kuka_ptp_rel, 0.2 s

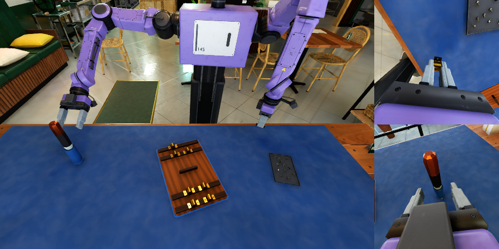R joints 41 99 106 100 -78 4 -11, 526 -558 160, 87 1 -50, 1 -100 0, 70. L joints 140 7 1 133 -35 -10 -79, 349 252 94, 0 0 -100, 90 -43 0, 18. Torso joints 770. Base. Camera 989 -58 634, -74 -5 -68, -9 100 2

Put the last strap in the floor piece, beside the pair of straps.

R: PTP_REL {A1 -0.24, A2 -0.04, A3 0.26, A4 -0.01, A5 0.43, A6 -0.03, A7 -0.41}
L: PTP_REL {A1 1.38, A2 0.82, A3 0.09, A4 0.34, A5 0.36, A6 -1.50, A7 0.02}
L: GRIP(0.3)
